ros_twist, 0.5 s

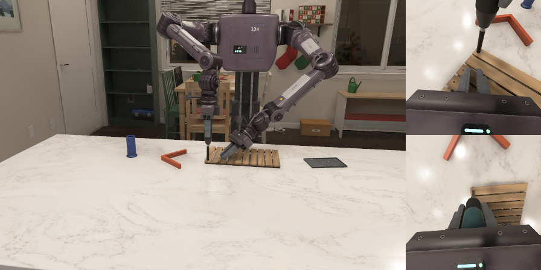R 516 -132 896, 0 0 -100, -100 0 0, 33. L 489 -69 789, 39 -67 -63, -86 -50 0, 12. Base. Camera 1741 43 1273, -94 -15 -30, -16 99 0

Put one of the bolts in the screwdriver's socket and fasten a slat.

right_twist: {linear: {x: 0.000, y: 0.002, z: 0.018}, angular: {x: 0.00, y: 0.00, z: 0.00}}
right_gripper: {position: 0.000}
left_twist: {linear: {x: 0.000, y: 0.000, z: 0.000}, angular: {x: 0.00, y: 0.00, z: 0.00}}
left_gripper: {position: 0.012}
cmd_vel: {linear: {x: 0.000, y: 0.000}, angular: {z: 0.000}}
